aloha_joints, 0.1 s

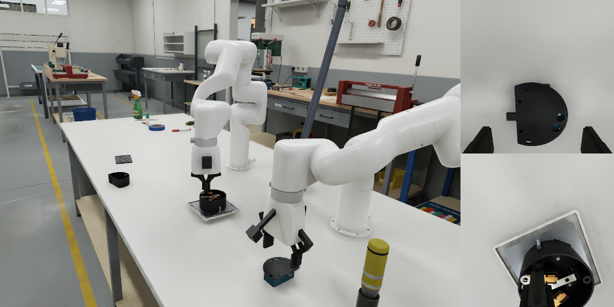R joints 52 12 -10 126 4 43 -26, 412 -15 854, -1 0 -100, -91 42 1, 0. L joints 77 -57 -86 142 -66 67 -142, 426 399 838, 0 0 -100, 5 -100 0, 89. Camera 908 894 1305, -52 -80 -30, -84 54 3
[1.349, -0.996, -1.499, 2.485, -1.144, 1.161, -2.470, 1.00, 0.901, 0.211, -0.175, 2.200, 0.064, 0.745, -0.458, 0.00]

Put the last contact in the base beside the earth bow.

[1.349, -0.996, -1.499, 2.485, -1.144, 1.161, -2.470, 1.00, 0.905, 0.208, -0.176, 2.205, 0.053, 0.737, -0.447, 0.00]
